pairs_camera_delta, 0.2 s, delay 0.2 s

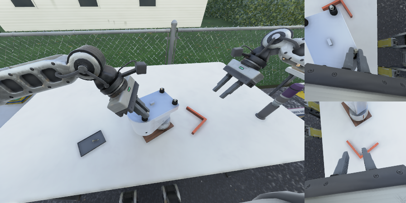R 284 -39 428, -48 69 53, -23 -69 69, 34. L -24 38 346, 55 59 60, -5 74 -68, 11. Base. Head -7 45. Camera 498, 0 -71 -71

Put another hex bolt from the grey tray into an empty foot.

R: rotation rx=+0.0 ry=-0.1 rz=+0.0 | L: position x=+2 y=+1 z=+4 grip=-10 | base forward=+0 left=+0 turn_left=+0.0 | head pan=+0.1 tilt=+0.1
